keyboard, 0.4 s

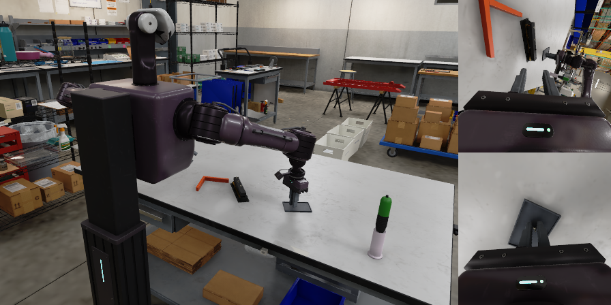R 288 697 1259, 0 100 0, -48 0 88, 10. L -155 549 1402, 86 50 -12, 50 -86 -6, 32. Base. Camera 719, 1 35 94, 100 -2 0

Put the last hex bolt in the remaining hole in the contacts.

R> f6
